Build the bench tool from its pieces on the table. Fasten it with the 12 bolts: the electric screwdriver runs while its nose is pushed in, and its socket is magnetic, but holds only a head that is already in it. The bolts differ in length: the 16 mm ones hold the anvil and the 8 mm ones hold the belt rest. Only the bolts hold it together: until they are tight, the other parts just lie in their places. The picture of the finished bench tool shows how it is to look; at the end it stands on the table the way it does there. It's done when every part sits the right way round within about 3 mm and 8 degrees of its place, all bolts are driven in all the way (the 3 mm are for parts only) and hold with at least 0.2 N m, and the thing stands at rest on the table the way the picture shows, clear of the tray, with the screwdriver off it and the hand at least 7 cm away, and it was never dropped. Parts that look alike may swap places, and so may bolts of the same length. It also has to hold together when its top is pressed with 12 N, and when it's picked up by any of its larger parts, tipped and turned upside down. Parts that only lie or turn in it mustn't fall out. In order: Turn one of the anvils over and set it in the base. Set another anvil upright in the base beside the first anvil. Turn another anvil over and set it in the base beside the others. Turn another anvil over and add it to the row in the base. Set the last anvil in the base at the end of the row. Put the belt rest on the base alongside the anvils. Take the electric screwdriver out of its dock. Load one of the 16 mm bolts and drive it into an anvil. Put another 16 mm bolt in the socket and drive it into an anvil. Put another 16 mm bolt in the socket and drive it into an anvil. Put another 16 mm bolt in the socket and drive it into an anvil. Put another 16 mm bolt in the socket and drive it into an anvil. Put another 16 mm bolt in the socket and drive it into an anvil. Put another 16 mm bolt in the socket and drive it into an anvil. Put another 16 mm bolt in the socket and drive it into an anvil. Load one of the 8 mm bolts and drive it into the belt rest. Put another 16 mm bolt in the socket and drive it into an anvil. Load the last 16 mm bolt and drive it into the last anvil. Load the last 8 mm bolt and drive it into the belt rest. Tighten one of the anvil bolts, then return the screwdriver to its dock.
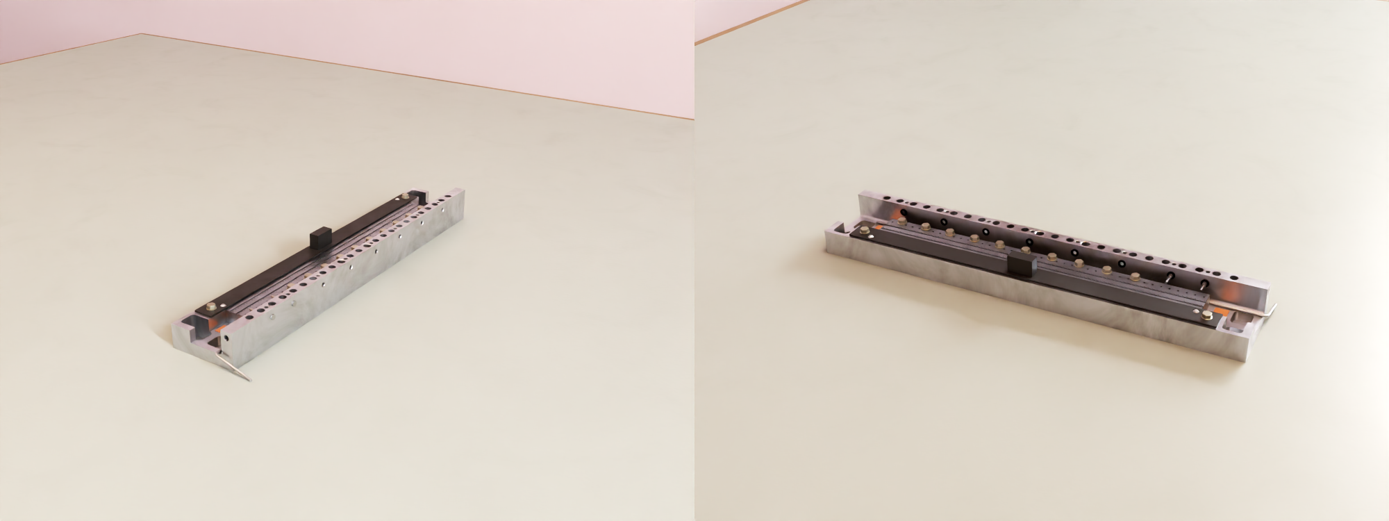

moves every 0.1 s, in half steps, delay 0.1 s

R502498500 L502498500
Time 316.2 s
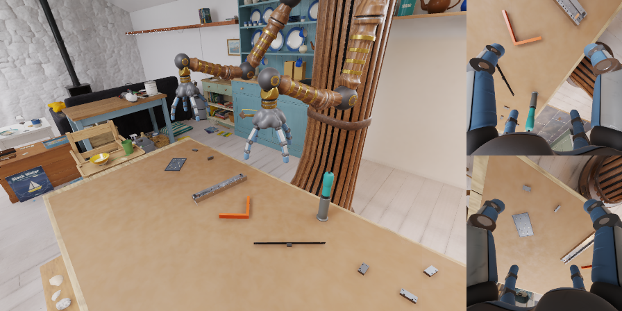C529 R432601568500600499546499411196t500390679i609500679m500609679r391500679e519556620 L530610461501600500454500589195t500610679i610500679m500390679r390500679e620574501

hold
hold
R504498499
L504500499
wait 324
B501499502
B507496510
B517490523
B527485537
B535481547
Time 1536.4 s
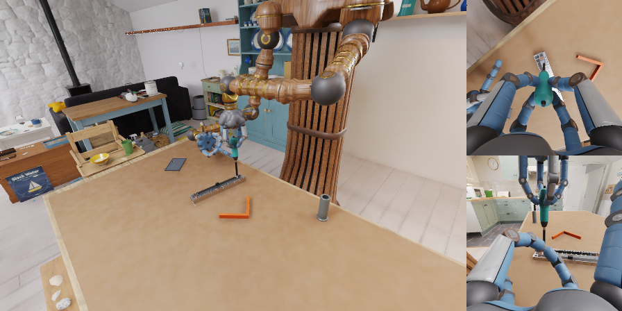C529 R471641528563500422445571455004t500488663i646500658m500512663r360500663e524621616 L493621500501600501582499443029t500523678i525500678m500474677r476500678e576545437

hold
hold
hold
hold
hold
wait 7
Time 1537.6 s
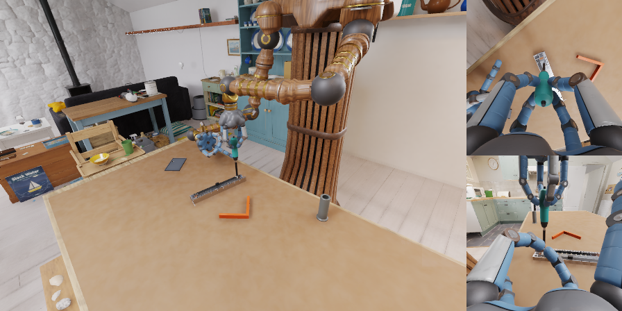C529 R471641528563500422445571455004t500488663i646500657m500512663r360500663e524621616 L493621500501600501582499443029t500523678i525500678m500474677r476500678e576545437

hold
hold
hold
hold
hold
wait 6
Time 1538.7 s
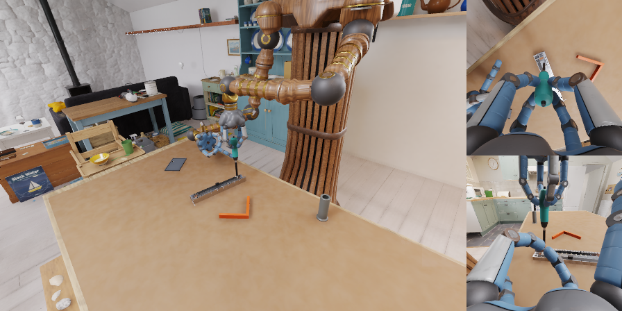C529 R471641528563500422445571455004t500488663i646500657m500512663r360500663e524621616 L493621500501600501582499443029t500523678i525500678m500474677r476500678e576545437

hold
hold
hold
hold
hold
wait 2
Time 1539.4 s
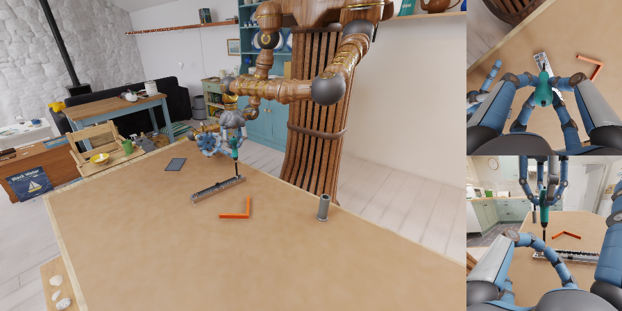C529 R471641528563500422445571455004t500488663i646500657m500512663r360500663e524621616 L493621500501600501582499443029t500523678i525500678m500474677r476500678e576545437

hold
L504500499
L504504499
L504506499
L504504499
L504502499
L504500501
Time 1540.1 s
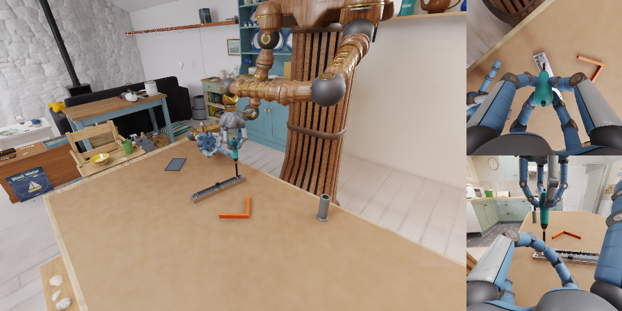C529 R471641528563500422445571455004t500488663i646500657m500512663r360500663e524621616 L493623500501600501582499443029t500523678i525500678m500474677r476500678e576546437

L504500501500500502500
L502500500
L502500500
L504500499
L504502499
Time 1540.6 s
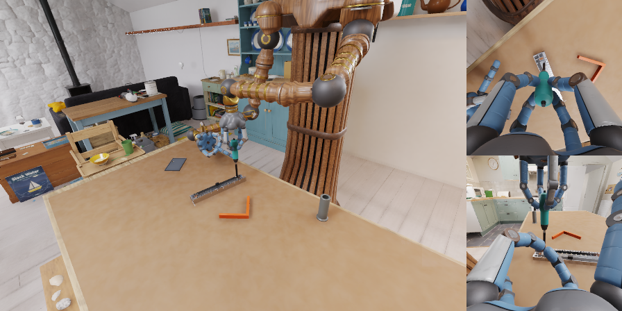C529 R471641528563500422445571455004t500488663i646500657m500512663r360500663e524621616 L493624500501600501582500443029t500523678i525500678m500474677r476500678e576547437

hold
hold
hold
hold
hold
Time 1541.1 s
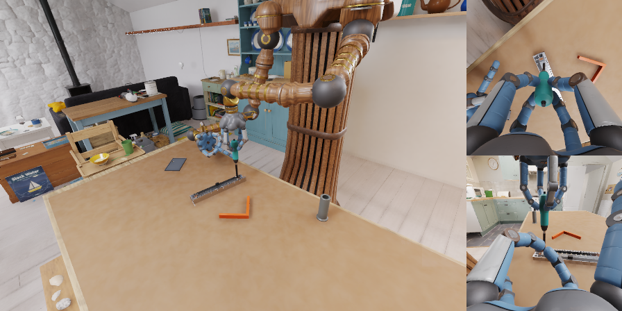C529 R471641528563500422445571455004t500488663i646500657m500512663r360500663e524621616 L493625500501600501582500443029t500523678i525500678m500474677r476500678e577547437

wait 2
Rt500493505i497500503m500507505r497500497
Rt500468517i488500509m500532517r506500504
Rt500436521i475500517m500561520r519500511
Rt500429512i469500518m500582511r521500512
Rt500439499i476500512m500564500r521500509
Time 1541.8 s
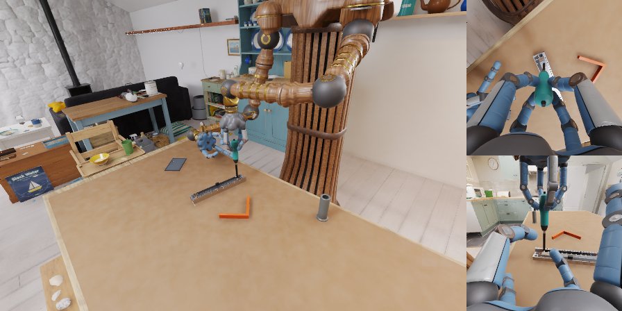C529 R471641528563500422445571455067t500455681i634500667m500541679r369500670e524621616 L493625500501600501582500443029t500523678i525500678m500474677r476500678e577547437

Rt500462494m500541494
hold
hold
Rt500499499
hold
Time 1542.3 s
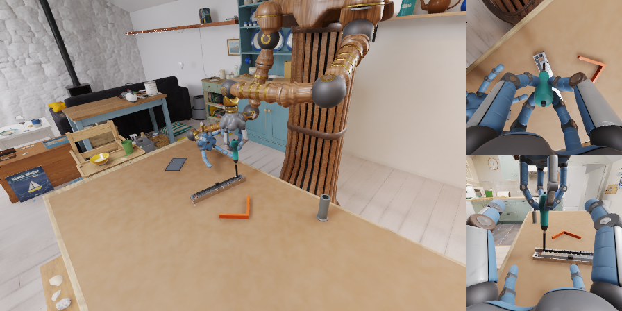C529 R471641528563500422445571455196t500390679i611500678m500609679r389500679e524621616 L493625500501600501582500443029t500523678i525500678m500474677r476500678e577547437

Lt501470480
Lt501470480
Lt501470480
Lt501470480
Lt501470480
Lt501470480
R504498499t500504500i495500500m500496500r505500500 Lt501470480
R505498497t500502501i497500501m500498501r503500501 Lt501470480
R509498494t500502501i498500501m500498501r502500501 Lt501470480
R510498492i499500501m500499501r501500501 Lt501470480
R512498489t500501500m500498500 Lt501470480
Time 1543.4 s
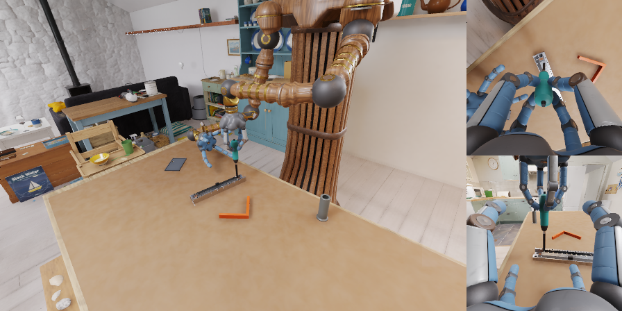C529 R471641528563500422445571455195t500393679i608500679m500607680r393500679e524621616 L493625500501600501582500443029t500523678i525500678m500474677r476500678e577547437

R516498486 Lt501470480
R517498484r501500500 Lt501470480
R517498482 Lt501470480
R517498482 Lt501470480
R517498482 Lt501470480
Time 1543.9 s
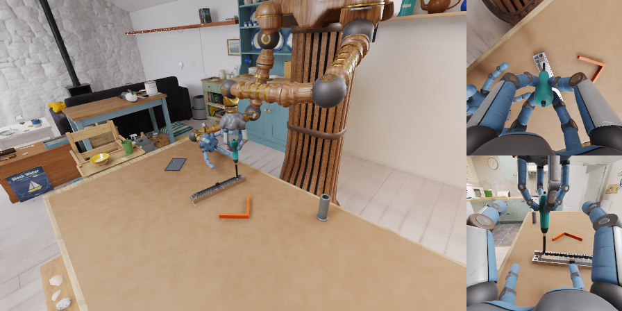C529 R474641524563500422445571455192t500394680i606500680m500605680r394500680e526622614 L493625500501600501582500443029t500523678i525500678m500474677r476500678e577547437

R515498485 Lt501470480
R515498485 Lt501470480
R515498485 Lt501470480
R515498485 Lt501470480
R517500484 Lt501470480
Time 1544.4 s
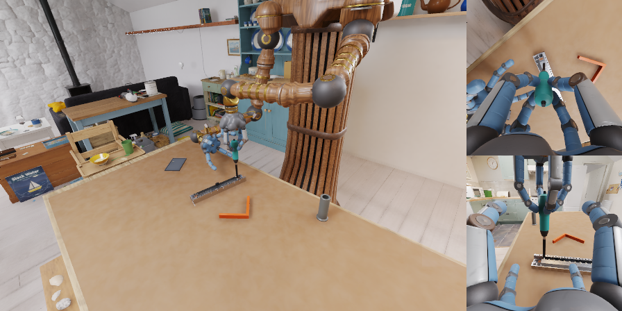C529 R478641520563500422445571455192t500394680i606500680m500605680r395500680e529623613 L493625500501600501582500443029t500523678i525500678m500474677r476500678e577547437

R517500484 Lt501470480
R515498485 Lt501470480
R515498483 Lt501470480
R515498483 Lt501470480
R517498482 Lt501470480
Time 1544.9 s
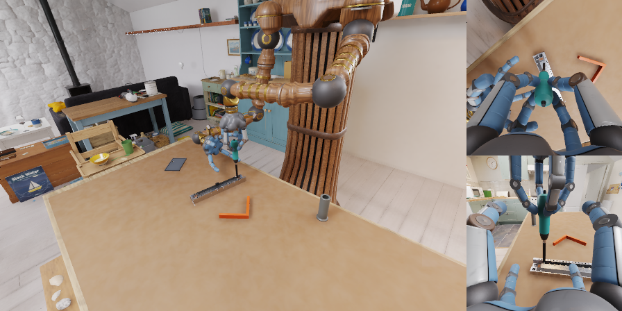C529 R482641515563500422445571455192t500394680i606500680m500605680r395500680e531623612 L493625500501600501582500443029t500523678i525500678m500474677r476500678e577547437

R519496482 Lt501470480
R521498481 Lt501470480
R522498477 Lt501470480
R525498472 Lt501470480
R526498470 Lt501470480i457500468
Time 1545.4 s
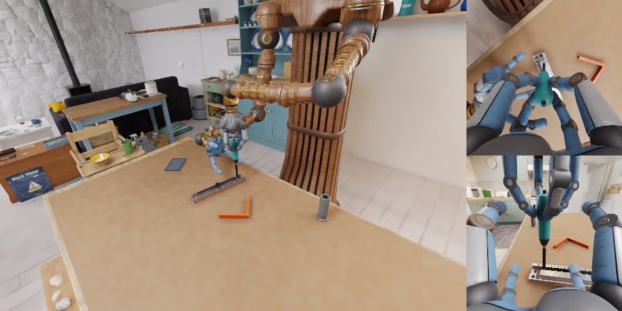C529 R486641509563500422445571455192t500394680i606500680m500605680r395500680e534623610 L493625500501600501582500443029t500523678i525500678m500474677r476500678e577547437

R528500468 Lt501470480
R525498472 Lt501470480
R519498482 Lt501470480
R512498489 Lt501470480
R507498496 Lt501470480
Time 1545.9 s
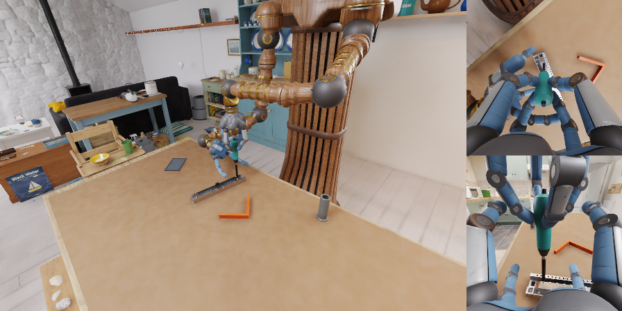C529 R492641501563500422445571455192t500394680i606500680m500605680r395500680e536624609 L493625500501600501582500443029t500523678i525500678m500474677r476500678e577547437

Lt501470480
Lt501470480
Lt501470480
Lt501470480
Rt500504501i493500502m500494502r506500502 Lt501470480
Rt500517503i474500505m500475505r525500505 Lt501470480
Rt500531504i454500504m500454504r546500504 Lt501470480
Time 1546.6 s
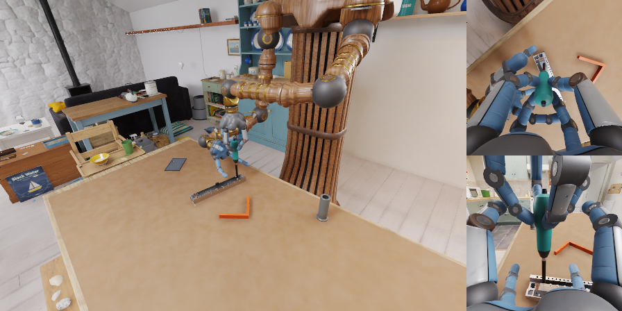C529 R493641501563500422445571455190t500395680i605500680m500604680r395500680e537624609 L493625500501600501582500443029t500523678i525500678m500474677r476500678e577547437

Rt500537502i446500499m500446499r554500499 Lt501470480
Rt500529498i458500494m500458494r542500494 Lt501470480
Rt500529492i455500478m500455478r545500478 Lt501470480
Rt500536485i467500480m500467480r533500480 Lt501470480
Rt500534486i475500484m500475484r525500484 Lt501470480
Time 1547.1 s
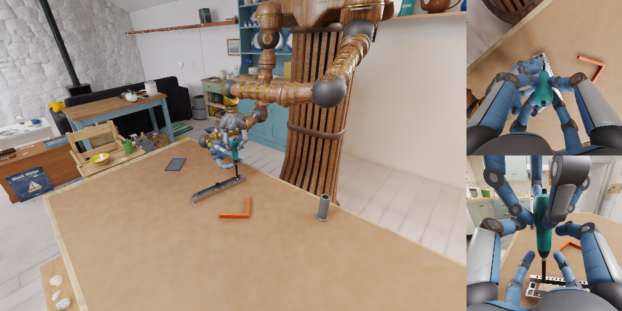C529 R493641501563500422445571455075t500443680i537500676m500537676r463500676e537624609 L493625500501600501582500443029t500523678i525500678m500474677r476500678e577547437

Rt500531488i476499489m500479491r523501489 Lt501470480
Rt500518494 L502500500t501470480m498539473
Rt500516494i476497488m499478489r523501489 Lt501470480r543503467
Ri475496485m499476486r524501486 Lt501470480i458500469m500539474
Rm499476485
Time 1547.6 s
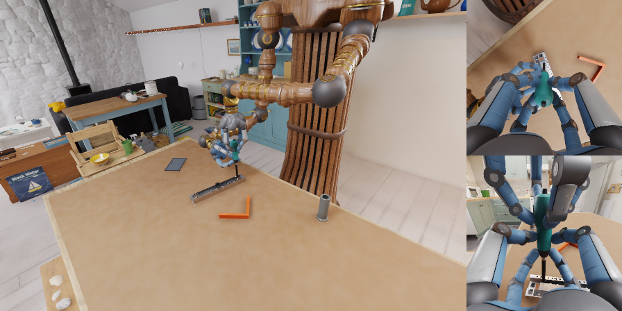C529 R492641501563500422445571456037t500469673i527503672m501525671r473499671e537624609 L493625500501600501582500443029t500523678i525500678m499474677r476501678e577547437

hold
hold
Li458501469
Ri475497485m498476485
Rr524502486
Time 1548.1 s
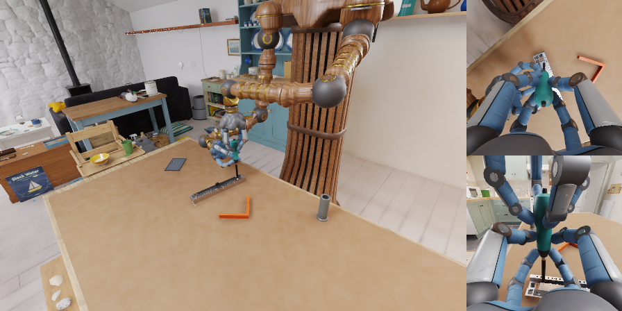C529 R492641501563500422445571455037t500469673i527503672m501525671r473499671e537624609 L493625500501600501582500443029t500523678i525500678m499474677r476501678e577547438

hold
hold
Rm498476484 Lr543502467
R504500499r524503485
R504502499 L502502502
R504504499 L502502502m500539473
